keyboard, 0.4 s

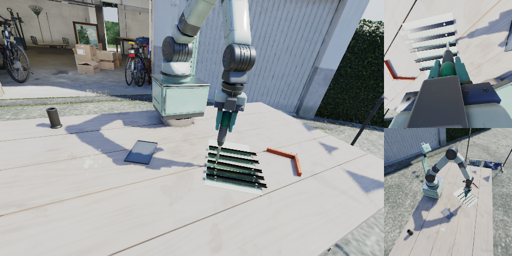R 142 267 535, 0 100 -1, -99 1 13, 34. Camera 451, 5 47 88, 99 -11 0

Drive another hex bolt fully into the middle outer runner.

> d1 f2 x34
